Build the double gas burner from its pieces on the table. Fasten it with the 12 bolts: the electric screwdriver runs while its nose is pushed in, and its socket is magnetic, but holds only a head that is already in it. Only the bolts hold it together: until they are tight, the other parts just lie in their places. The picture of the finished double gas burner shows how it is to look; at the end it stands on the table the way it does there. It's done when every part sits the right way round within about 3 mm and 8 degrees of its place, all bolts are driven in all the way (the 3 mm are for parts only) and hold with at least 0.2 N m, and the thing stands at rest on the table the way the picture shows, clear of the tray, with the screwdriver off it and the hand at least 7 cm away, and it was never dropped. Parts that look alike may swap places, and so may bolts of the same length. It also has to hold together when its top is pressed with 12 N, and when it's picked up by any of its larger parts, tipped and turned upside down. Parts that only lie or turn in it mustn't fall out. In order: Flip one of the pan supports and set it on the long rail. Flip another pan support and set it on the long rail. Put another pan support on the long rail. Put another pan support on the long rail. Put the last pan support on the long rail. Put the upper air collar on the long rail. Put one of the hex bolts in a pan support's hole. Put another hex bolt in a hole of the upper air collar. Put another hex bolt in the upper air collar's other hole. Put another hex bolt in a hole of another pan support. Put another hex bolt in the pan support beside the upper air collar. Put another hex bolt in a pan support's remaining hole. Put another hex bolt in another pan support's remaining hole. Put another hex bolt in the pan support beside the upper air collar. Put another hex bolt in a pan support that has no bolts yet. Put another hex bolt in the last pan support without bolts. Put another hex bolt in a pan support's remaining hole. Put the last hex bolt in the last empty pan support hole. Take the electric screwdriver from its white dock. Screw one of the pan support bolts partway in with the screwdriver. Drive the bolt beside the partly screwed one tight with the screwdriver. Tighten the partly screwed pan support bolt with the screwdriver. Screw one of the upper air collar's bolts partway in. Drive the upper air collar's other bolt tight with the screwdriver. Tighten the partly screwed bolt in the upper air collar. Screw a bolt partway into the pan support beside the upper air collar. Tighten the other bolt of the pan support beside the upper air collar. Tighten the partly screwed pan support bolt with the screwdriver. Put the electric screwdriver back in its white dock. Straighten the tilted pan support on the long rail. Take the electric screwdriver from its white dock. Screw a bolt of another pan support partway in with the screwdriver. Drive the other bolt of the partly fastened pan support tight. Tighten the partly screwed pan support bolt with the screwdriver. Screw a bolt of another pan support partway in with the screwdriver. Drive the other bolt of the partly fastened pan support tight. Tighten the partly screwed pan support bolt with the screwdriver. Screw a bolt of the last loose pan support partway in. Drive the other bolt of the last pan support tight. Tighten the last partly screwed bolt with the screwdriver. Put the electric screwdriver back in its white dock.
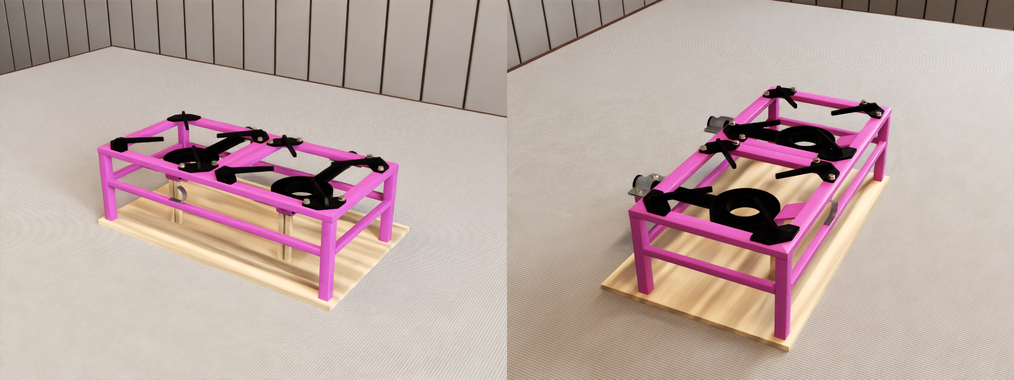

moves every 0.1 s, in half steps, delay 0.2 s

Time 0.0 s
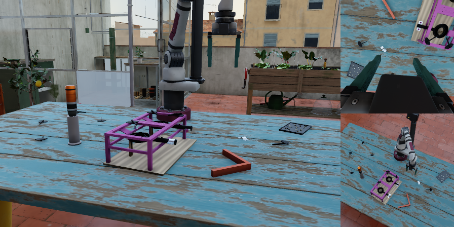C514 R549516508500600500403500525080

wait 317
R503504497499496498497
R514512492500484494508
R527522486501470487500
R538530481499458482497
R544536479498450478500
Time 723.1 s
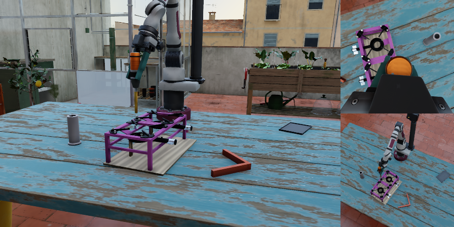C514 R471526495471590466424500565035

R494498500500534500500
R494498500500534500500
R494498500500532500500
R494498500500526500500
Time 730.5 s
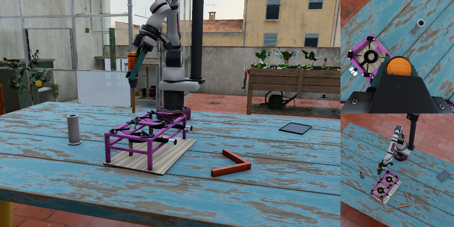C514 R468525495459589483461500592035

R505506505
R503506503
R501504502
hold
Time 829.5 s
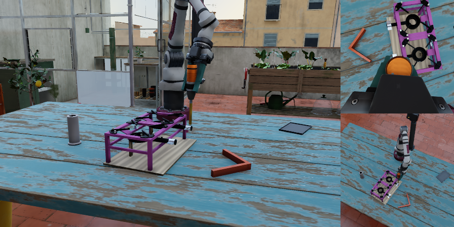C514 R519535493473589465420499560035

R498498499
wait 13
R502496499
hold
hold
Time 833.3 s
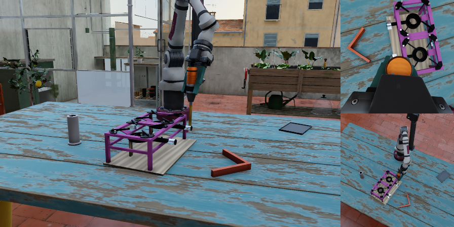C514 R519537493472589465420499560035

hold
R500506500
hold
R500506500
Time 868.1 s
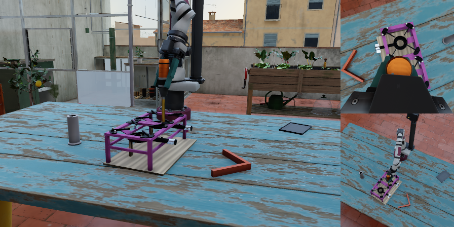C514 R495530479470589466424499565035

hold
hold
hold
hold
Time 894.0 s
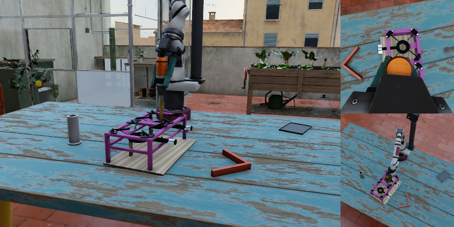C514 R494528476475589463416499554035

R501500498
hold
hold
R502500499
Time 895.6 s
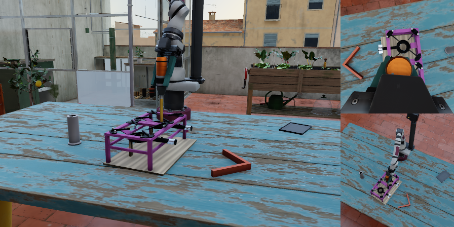C514 R494528476476590463416500554035

hold
R501504502
hold
hold
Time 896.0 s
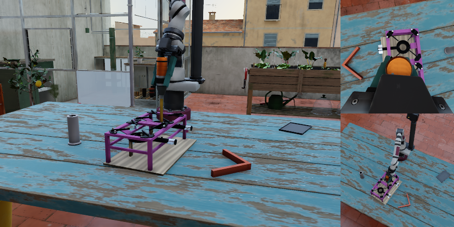C514 R494528476475589462416499554035

hold
hold
hold
hold
hold
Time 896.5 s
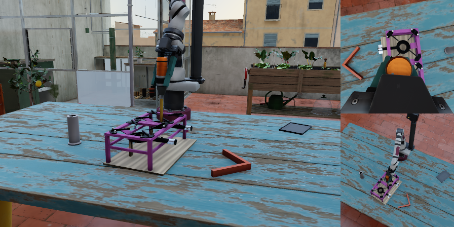C514 R494528476475589462416499554035

hold
R500502500
R500500500
R500494500
R502490499
R496486495
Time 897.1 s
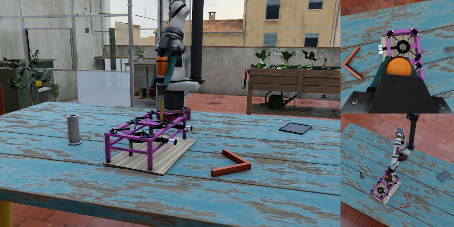C514 R494528476476589462416499554035

R489484491500498500500
R490488493
R495494497
hold
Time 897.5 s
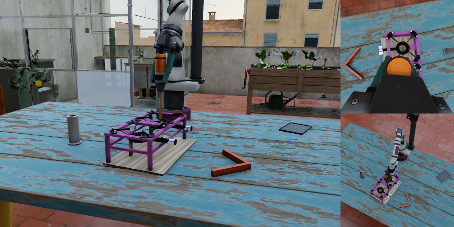C514 R493525475476590463415500553035

hold
hold
hold
hold
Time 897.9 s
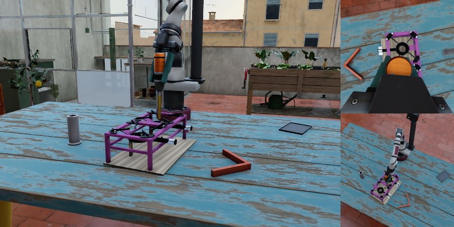C514 R492525475476590462415500553035

hold
hold
hold
hold
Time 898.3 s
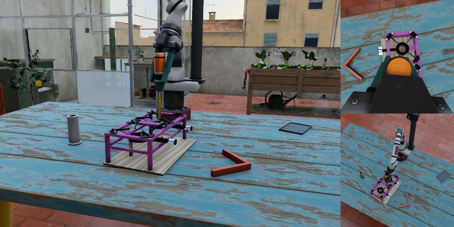C514 R492525475476590462415500553035

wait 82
R498494501
R488474503502502501500
R471462506502504501500
R439476513504510501500
R413494523508514500500
R404504528508516498500
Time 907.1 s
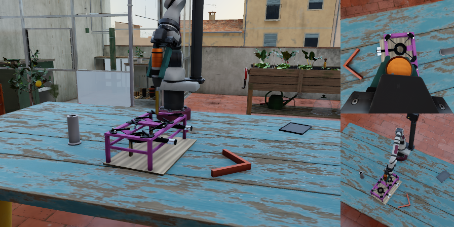C514 R489521475475590464416499554035

R402506528506516498500
R400502529502514499500
R396498530500514500500
R397498532500514500500
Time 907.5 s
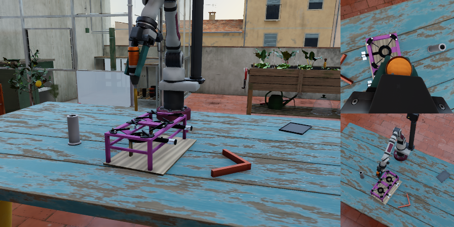C514 R469521481474592471422498563035

R399498533500514500500
R397500532498514501500
R397502532498512501500
R401498531497510503500
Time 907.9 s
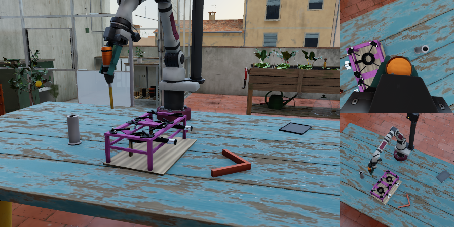C514 R447521488473592473429499570035

R403496530495510505500
R404500534494512508500
R412512534494510508500
R446544522496506507500
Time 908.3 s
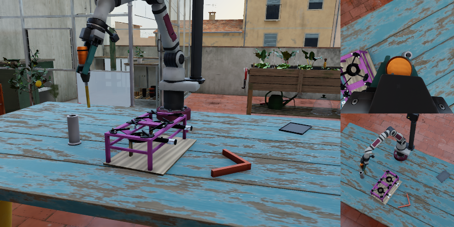C514 R425521494470592473434500576035

R480572510
R499580502
R502576499
R499572498
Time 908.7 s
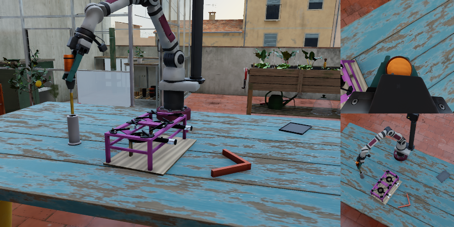C514 R413530499464589472438500579035

R498566499
R500548500
R502530501
R503522503
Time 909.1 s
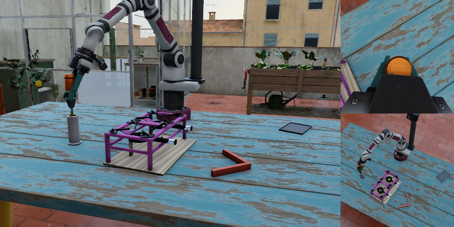C514 R412546499464589472439500579035

R502518501
R502518499
R502518499
R500512500
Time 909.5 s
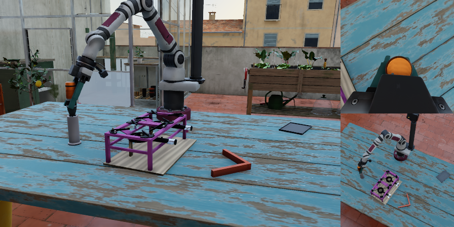C514 R412552499464589472438500579035

R500506500500500500529
hold
hold
hold
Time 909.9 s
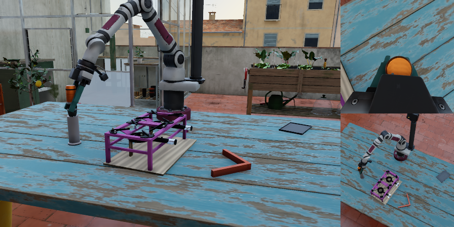C514 R412554499464589472438500579035

hold
hold
hold
hold
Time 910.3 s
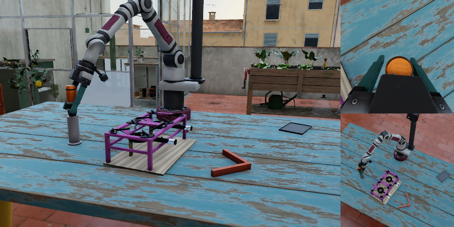C514 R412555499464589472438500579064

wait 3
R500498500
R504486505
R509472510
R516456514
R520442513
R523438514
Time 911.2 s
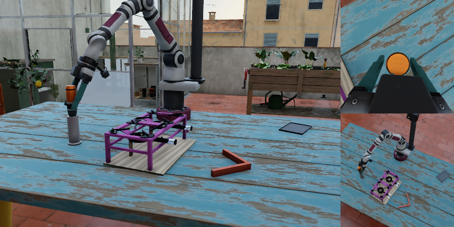C514 R414550501464589472439500579064

R520440513
R516450512
R511462509
R505478505
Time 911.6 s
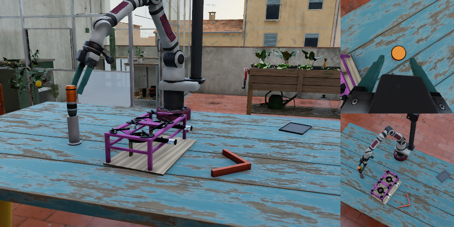C514 R418537504464589472438500579064

hold
hold
hold
hold
hold
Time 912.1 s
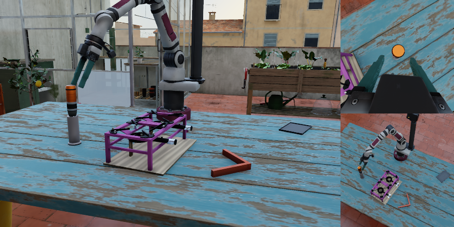C514 R419533505464589472438500579064

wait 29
R505498503501502498460
R521488507509506493460
R543484506516510491460
R566488500525518487466
R580498489531526485500
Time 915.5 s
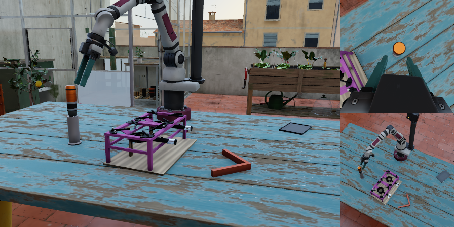C514 R423532505466591477441498581040

R581512471530526487500
R578522453524524491500
R578528444519524493500
R578530446512522492500
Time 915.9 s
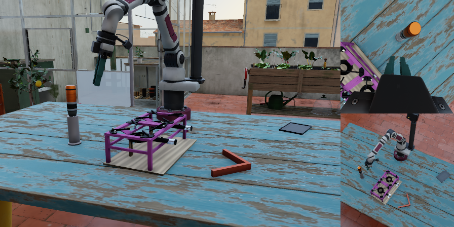C514 R439532501473596502455486588013

R579530450507522490500
R582530453505522488500
R582532453499522490500
R582534452495520489500
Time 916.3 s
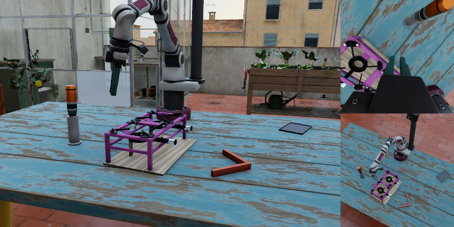C514 R456538490481597515470479593013

R580538452490516486500
R580540454486512481500
R582536460485508477500
R574534466485504477500
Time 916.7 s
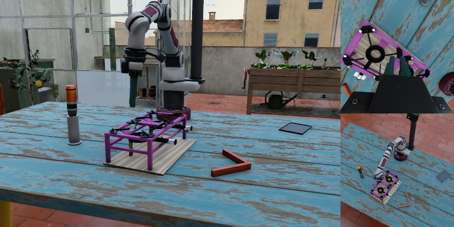C514 R474546480491599514481485597013

R551532475489502484500
R529528483493502490500
R514516492
hold
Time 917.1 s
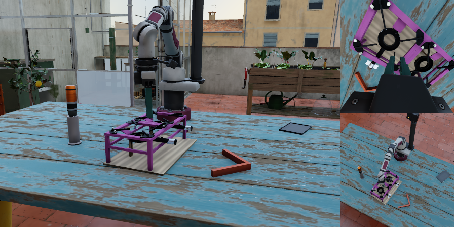C514 R487554473504600506483495598013

hold
hold
hold
hold
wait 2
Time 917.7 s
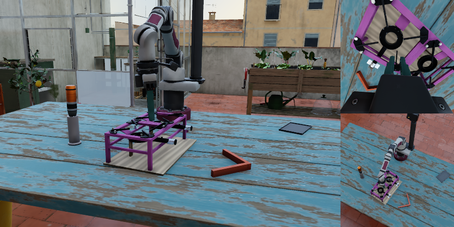C514 R488555473506600504483497599013

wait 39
R500504500
R500512500498500499500
R502520499
R501520498498498499500
R500518500
R501520502
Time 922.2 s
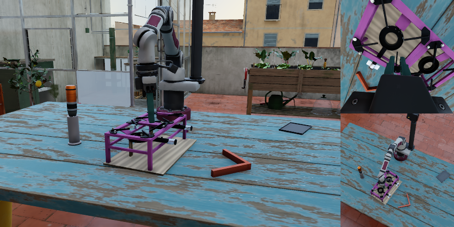C514 R488557472506600503483498599013

R500520500
R500520500
R500518500
hold
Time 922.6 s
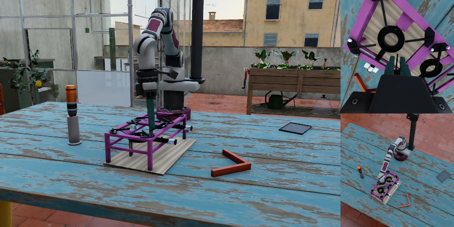C514 R488562472507600503482498598013

hold
hold
hold
hold
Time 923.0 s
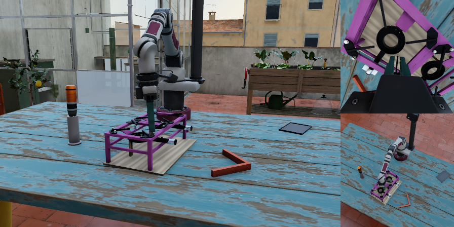C514 R488564472507600503482498598013

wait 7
R500500500500500500487
hold
hold
hold
hold
hold
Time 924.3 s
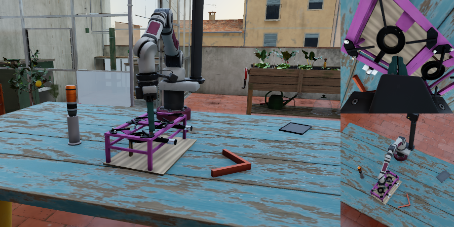C514 R488564472507600503482498598003

hold
hold
hold
hold
hold
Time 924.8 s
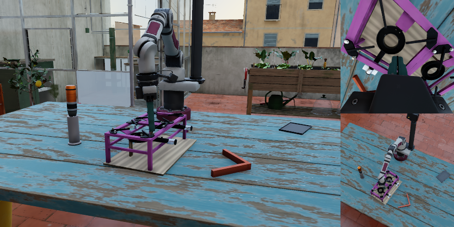C514 R488564472507600503482498598003

hold
hold
hold
hold
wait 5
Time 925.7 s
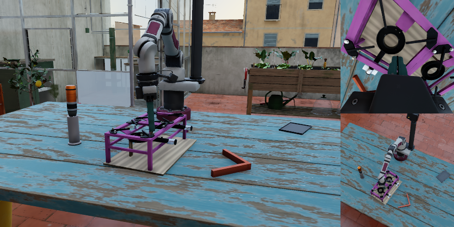C514 R488564472507600503482498598003

hold
hold
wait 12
R500498500
R500498500499498502500
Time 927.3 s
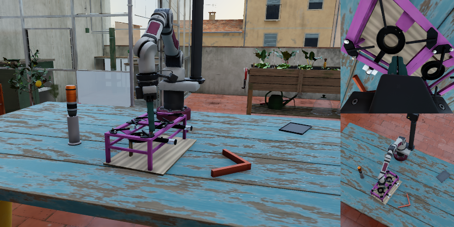C514 R488564472507600503482498598003

R499496496496496507500
R499494496495494510500
R499494498495494512500
R499496498498494513500
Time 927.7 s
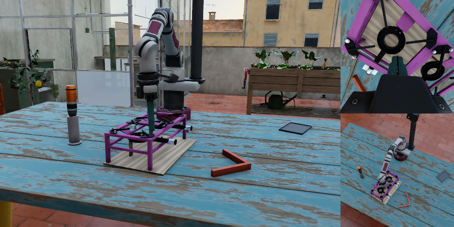C514 R488563472504600501481499598003

R501496498498494513500
R501494498495492512500
R499494498495492512500
R499494498497494511500
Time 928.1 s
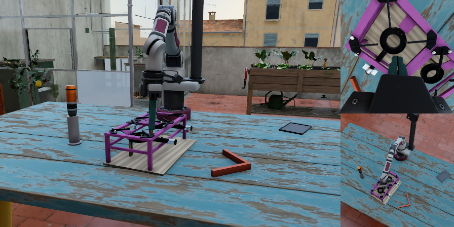C514 R488562472494600499476500597003

R499496498498494513500
R498496499496494514500
R499496498495494512500
R501496498497494511500
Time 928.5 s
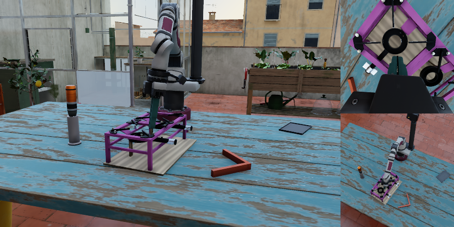C514 R488561471485599495471500596003

R499496496498492513500
R499496498496492514500
R501496498495494512500
R501494498497494511500
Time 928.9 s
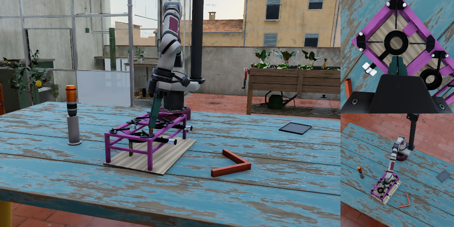C514 R488561471476597491466500594003

R501494498497494511500
R499496498496494509500
hold
hold
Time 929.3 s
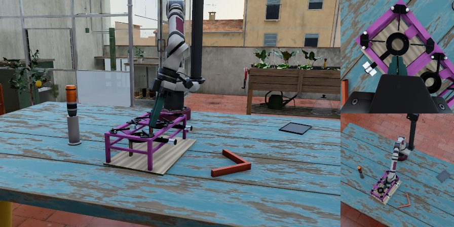C514 R488559470468594487461500592003

hold
hold
hold
hold
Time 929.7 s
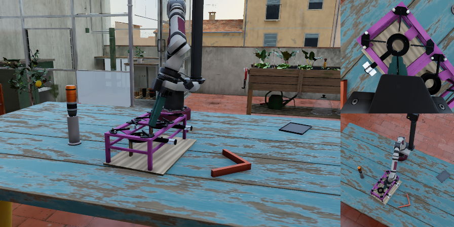C514 R488559470467593486460500592003

hold
hold
hold
hold
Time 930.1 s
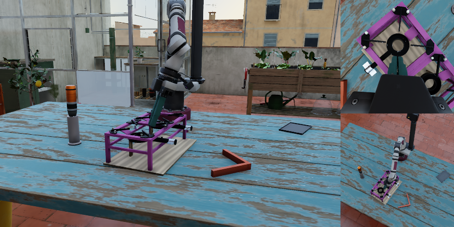C514 R488559470467593486460500592003

hold
hold
hold
hold
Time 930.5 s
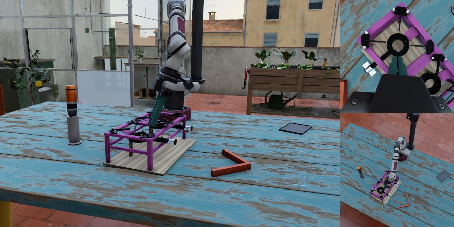C514 R488559470467593486460500592003

hold
hold
hold
hold
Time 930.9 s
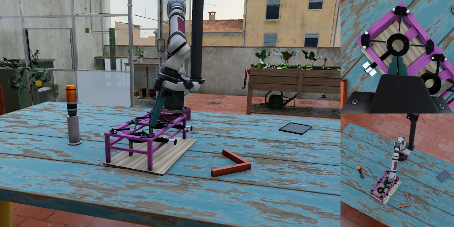C514 R488559470467593486460500592003

hold
hold
hold
hold
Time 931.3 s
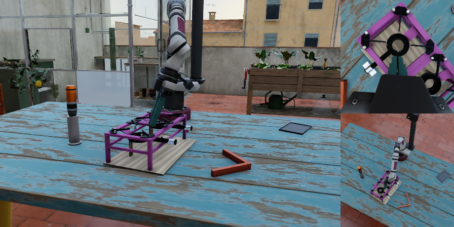C514 R488559470467593486460500592003

hold
hold
hold
hold
